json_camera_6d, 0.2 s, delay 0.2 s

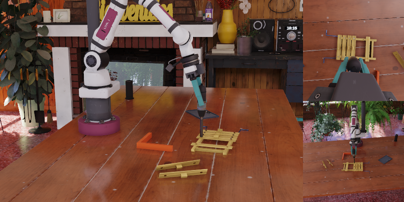R 187 0 1576, 30 95 12, -35 23 -91, 33. Camera 514, -1 -97 -23
{"arm": {"position": [0.187, 0.000, 1.576], "rotation": [0.885, -0.234, -0.402, -0.352, 0.227, -0.908], "gripper": 0.033}}

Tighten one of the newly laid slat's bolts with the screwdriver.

{"arm": {"position": [0.186, 0.004, 1.577], "rotation": [0.884, -0.236, -0.403, -0.352, 0.228, -0.908], "gripper": 0.000}}
